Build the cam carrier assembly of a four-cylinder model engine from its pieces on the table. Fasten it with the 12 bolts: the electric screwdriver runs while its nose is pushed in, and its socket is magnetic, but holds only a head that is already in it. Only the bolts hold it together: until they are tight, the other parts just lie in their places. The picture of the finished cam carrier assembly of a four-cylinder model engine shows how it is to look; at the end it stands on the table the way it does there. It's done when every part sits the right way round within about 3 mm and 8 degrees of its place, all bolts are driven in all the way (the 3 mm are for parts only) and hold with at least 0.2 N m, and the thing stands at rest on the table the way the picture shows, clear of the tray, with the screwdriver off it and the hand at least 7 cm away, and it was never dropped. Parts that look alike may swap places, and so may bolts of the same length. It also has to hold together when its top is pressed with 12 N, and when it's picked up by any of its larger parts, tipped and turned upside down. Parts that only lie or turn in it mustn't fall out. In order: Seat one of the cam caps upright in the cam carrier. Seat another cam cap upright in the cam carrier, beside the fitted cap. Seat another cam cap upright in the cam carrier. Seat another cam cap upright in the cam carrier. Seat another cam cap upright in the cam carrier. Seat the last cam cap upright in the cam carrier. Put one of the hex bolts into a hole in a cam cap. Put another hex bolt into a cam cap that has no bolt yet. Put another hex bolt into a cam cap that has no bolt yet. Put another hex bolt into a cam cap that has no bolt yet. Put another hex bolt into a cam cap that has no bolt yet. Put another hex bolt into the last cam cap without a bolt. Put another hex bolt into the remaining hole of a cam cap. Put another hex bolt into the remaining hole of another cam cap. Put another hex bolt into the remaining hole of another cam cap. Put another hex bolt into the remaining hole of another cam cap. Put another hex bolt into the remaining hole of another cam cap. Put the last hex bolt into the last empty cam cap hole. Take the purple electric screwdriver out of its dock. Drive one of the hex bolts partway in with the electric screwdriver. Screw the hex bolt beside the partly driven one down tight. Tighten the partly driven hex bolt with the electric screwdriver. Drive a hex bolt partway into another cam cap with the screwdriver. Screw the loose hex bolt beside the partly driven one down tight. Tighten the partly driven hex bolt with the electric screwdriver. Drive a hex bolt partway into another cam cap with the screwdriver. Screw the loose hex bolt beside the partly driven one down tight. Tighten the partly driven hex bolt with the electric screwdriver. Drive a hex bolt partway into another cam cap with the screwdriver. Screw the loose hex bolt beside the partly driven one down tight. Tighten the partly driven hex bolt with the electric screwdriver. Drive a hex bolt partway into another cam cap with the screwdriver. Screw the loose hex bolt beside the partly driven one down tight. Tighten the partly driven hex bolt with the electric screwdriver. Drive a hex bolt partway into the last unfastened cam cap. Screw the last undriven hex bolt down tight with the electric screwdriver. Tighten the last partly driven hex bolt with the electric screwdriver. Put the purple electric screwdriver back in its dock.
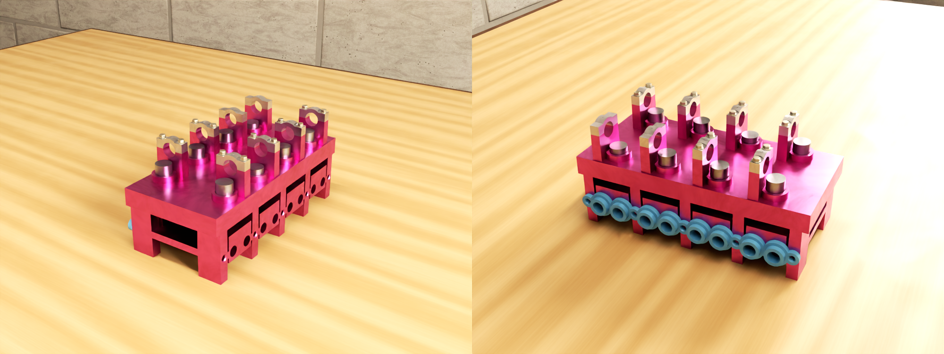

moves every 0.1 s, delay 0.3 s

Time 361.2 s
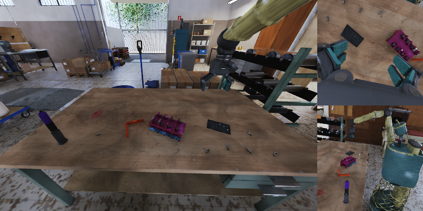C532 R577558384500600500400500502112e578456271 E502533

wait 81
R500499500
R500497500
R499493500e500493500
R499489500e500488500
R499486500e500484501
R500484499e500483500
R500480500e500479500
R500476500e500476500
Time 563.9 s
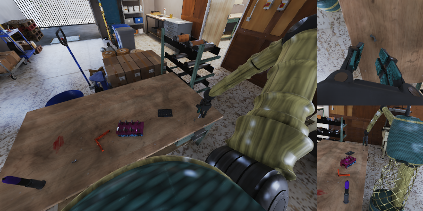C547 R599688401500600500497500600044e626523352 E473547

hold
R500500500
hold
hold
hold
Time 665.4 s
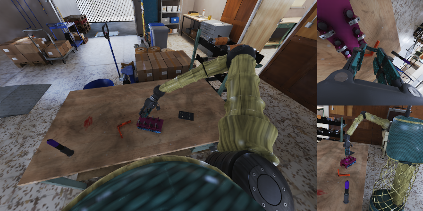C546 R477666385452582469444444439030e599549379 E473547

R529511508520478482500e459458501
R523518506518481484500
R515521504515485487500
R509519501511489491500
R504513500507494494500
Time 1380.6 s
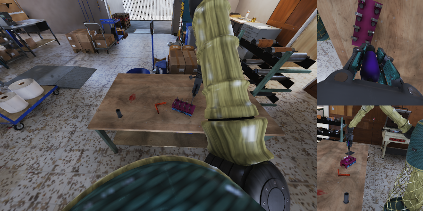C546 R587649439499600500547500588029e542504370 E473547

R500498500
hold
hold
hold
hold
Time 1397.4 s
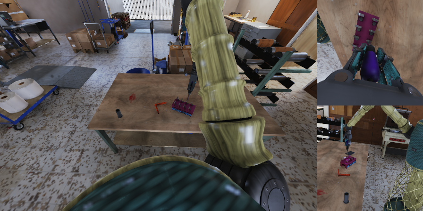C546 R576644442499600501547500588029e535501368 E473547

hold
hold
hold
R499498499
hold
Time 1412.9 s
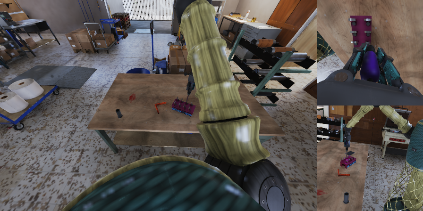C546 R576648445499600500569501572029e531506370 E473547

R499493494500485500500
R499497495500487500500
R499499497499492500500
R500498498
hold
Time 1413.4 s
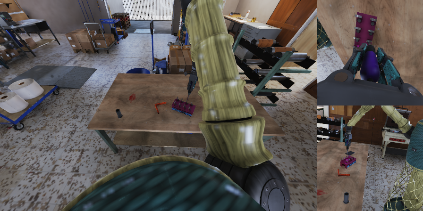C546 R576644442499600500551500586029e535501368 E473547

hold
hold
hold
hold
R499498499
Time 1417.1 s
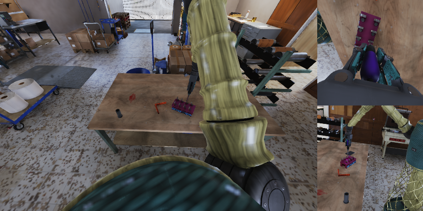C546 R574645440499600500547500588029e535500366 E473547

R500500499
R500499499
R499499499
R499500500
hold
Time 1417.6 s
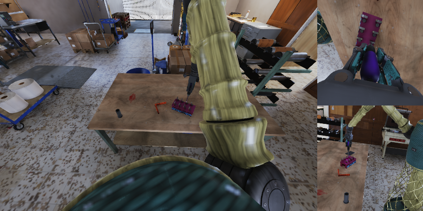C546 R574646439499600500547500588029e535500367 E473547

hold
R500500499
hold
R499500499
hold
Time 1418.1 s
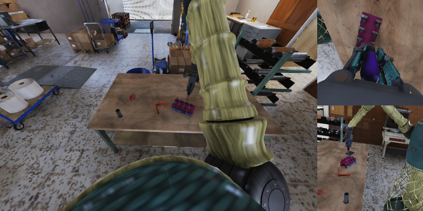C546 R574646439499600500547500588029e535500367 E473547

hold
hold
hold
hold
hold
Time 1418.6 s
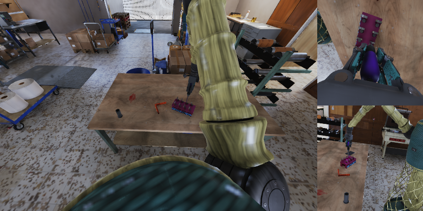C546 R574646439499600501547500588029e535500367 E473547

hold
hold
hold
hold
R500498500
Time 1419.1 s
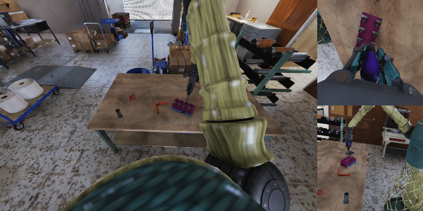C546 R574646439499600501547500588029e535500367 E473547

R501495501
R503493503
R505493505
R505495505
hold
R500498501
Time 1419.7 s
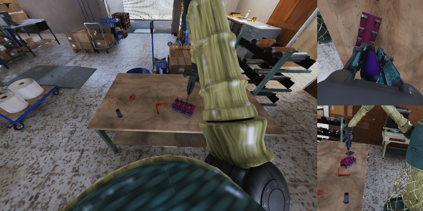C546 R574645440499600500547501588029e536500367 E473547

hold
hold
R500498499
hold
hold
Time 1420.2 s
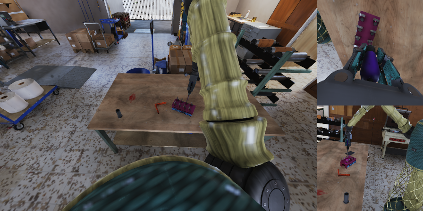C546 R576644442499600500547500588029e536501367 E473547

hold
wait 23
R498498498
R496499495
R494499493
R495500493
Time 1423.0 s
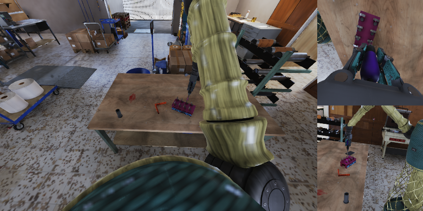C546 R575644441499600500547500588029e536500367 E473547

R496501495
R498501498
R499500499
R499500499
R499500499
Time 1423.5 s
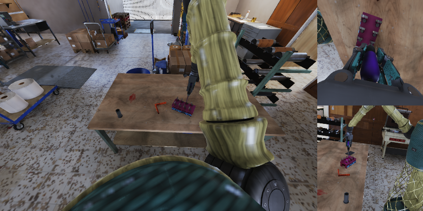C546 R574646439499600500547500588029e535500366 E473547

hold
R499499500
hold
R499499499
R500499499
R500499499
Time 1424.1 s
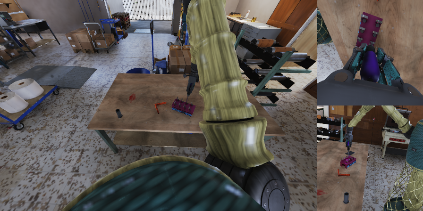C546 R573646439499600500547500588029e535500367 E473547

hold
hold
R499499499
hold
hold
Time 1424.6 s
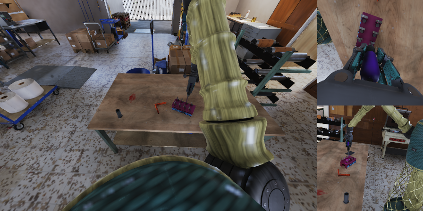C546 R573647439499600500547500588029e535500367 E473547

hold
hold
hold
hold
hold
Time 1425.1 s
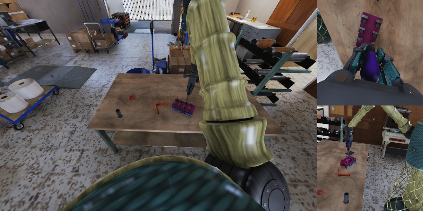C546 R573647439499600500547500588029e535500367 E473547

hold
R500499500500503500500
R500499500500506500500
R499499501500507500500
R499498501500507500500
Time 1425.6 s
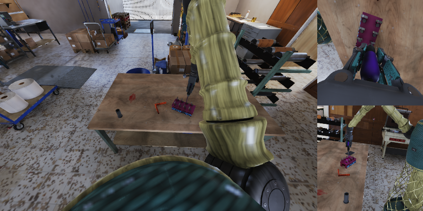C546 R573647439499600500548500588029e535500367 E473547

R499499500500508499500
R500499500500508499500
R500499500500507500500
R500499500500507500500
R500499499500508500500
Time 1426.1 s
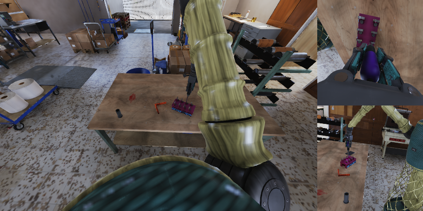C546 R573647440499600500559500581029e532502368 E473547

R499499499500507499500
R499499499500504499500
hold
hold
hold
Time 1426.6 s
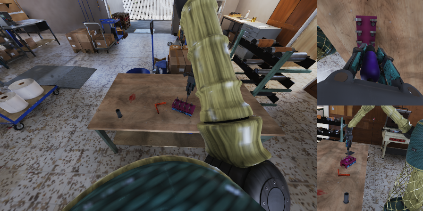C546 R573647440499600500569501572029e529503368 E473547

hold
hold
hold
hold
hold
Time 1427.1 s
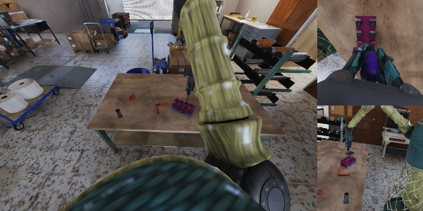C546 R573647440499600500569501572029e529503368 E473547

R500500499
R500502499
hold
R500503500
R500503500
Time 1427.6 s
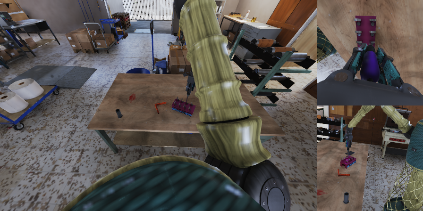C546 R573647440499600500569501572029e530503368 E473547

hold
R500503499
hold
R500504499
hold
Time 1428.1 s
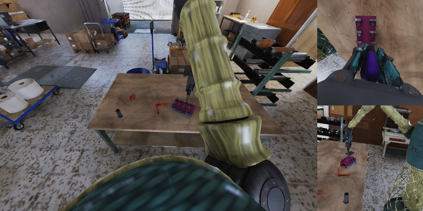C546 R573648440499600500569501572029e530503368 E473547

hold
R500503500
hold
R500504500
hold
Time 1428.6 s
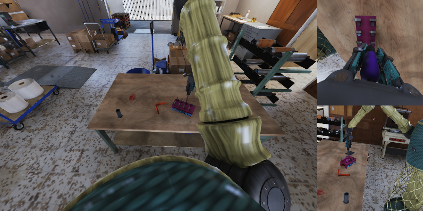C546 R573648440499600500569501572029e530504369 E473547

hold
R500503499
hold
hold
hold
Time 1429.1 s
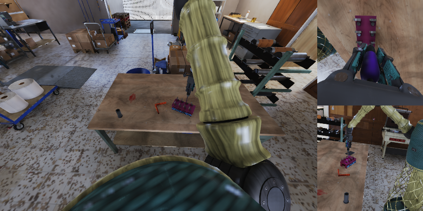C546 R573648440499600500569501572029e530504369 E473547

hold
hold
hold
hold
hold
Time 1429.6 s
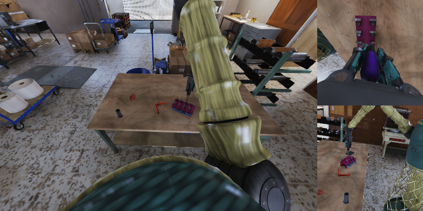C546 R573648440499600500569501572029e530504369 E473547

hold
R500504499
R500505499
hold
R500504500
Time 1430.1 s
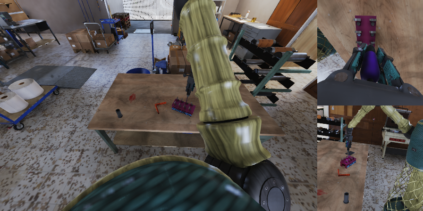C546 R573648440499600500569501572029e530504369 E473547

R500505500
hold
R500505499
hold
R500505499
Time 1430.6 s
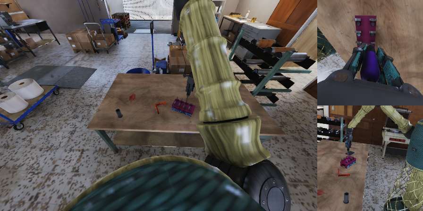C546 R573649440499600500569501572029e530504369 E473547

hold
R500505500
R500506500
hold
hold
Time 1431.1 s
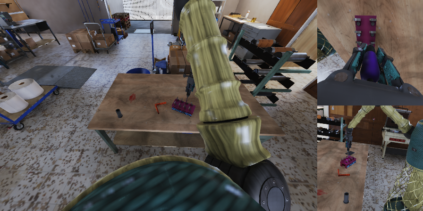C546 R573649440499600500569501572029e530505369 E473547

hold
hold
hold
hold
R500506499
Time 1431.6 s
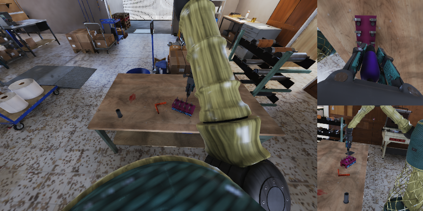C546 R573649440499600500569501572029e530505370 E473547

hold
hold
hold
hold
hold
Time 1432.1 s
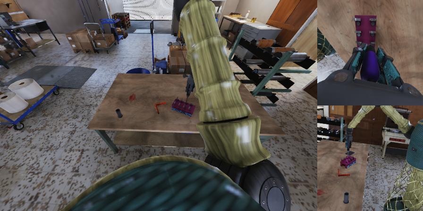C546 R573649440499600500569500572029e530505370 E473547

R500506499
R500506500500501500500
hold
hold
hold
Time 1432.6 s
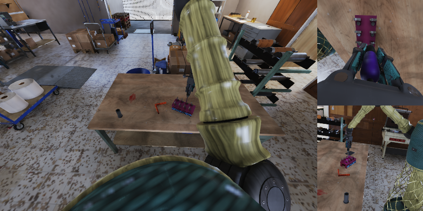C546 R573650440499600500569500572029e530505370 E473547

hold
hold
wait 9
Re507500502
hold
hold
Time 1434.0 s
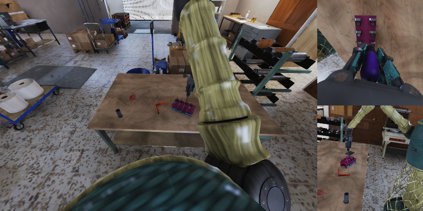C546 R573650440499600500570501572029e530505370 E473547

hold
hold
hold
hold
hold
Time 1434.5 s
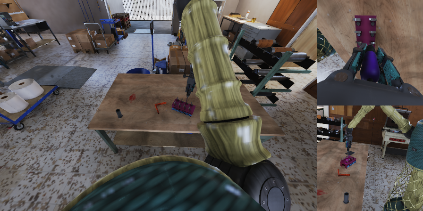C546 R573650440499600500569500572029e531504370 E473547

hold
hold
hold
hold
hold
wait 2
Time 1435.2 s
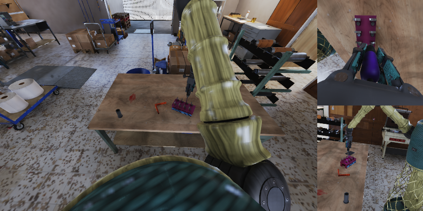C546 R573650440499600500569500572029e531504370 E473547

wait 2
R500505499
R500503499
R501499499
R501493500
R501490502
R503488507
R504490509
R504497509
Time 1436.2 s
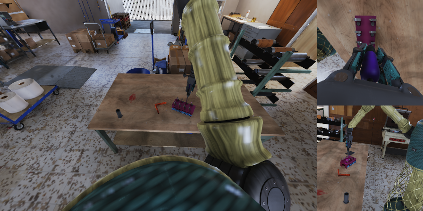C546 R573648440499600500570501572029e531503368 E473547

R504501508
R503502505
R501501502
R500500500
R499500499
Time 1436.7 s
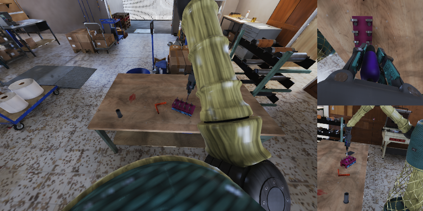C547 R576646444499600500570501572029e532505369 E473547

hold
R500500499
hold
hold
hold
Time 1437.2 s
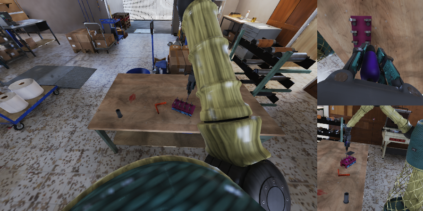C546 R576647445499600500570500572029e532506370 E473547

R499499500
hold
hold
hold
hold
hold
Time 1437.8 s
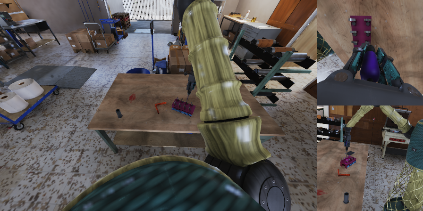C546 R576648445499600500570501572029e532506370 E473547

hold
R500499499
R499501499
R499504499
R499505499
hold
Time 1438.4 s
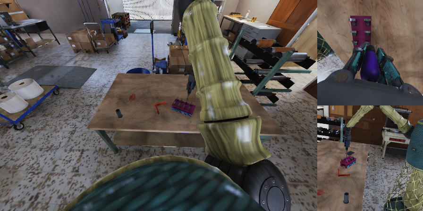C546 R576648445499600500570500572029e533506370 E473547

R499504499
hold
R500503499
R500504500
hold
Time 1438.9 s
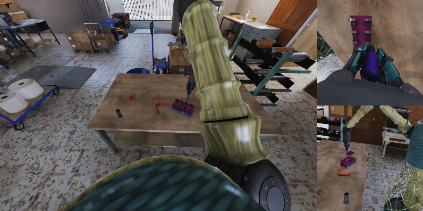C546 R576649445499600500570500572029e533506371 E473547

R500504500
R500504500
hold
R499504499
R499505499
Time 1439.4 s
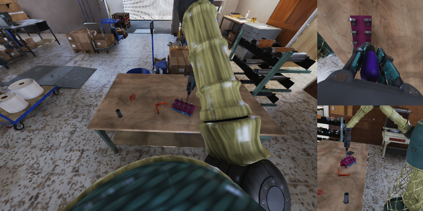C546 R576649445499600500569501572029e533507371 E473547

hold
hold
R500505500
R500505500
hold
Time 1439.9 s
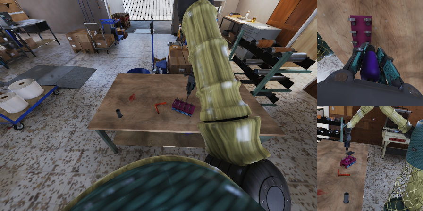C546 R576650445499600501569500572029e533507372 E473547

hold
hold
R500505500
hold
R500506499
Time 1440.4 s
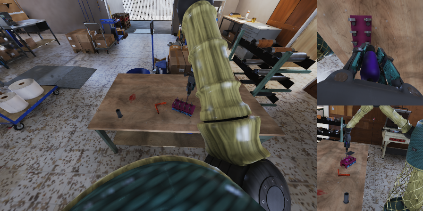C546 R576650445499600500569500572029e533507372 E473547

hold
hold
R500505500
hold
hold
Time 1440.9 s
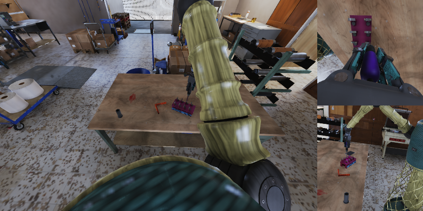C546 R576650445499600501569500572029e533507372 E473547

R500506499
hold
hold
hold
R500505500
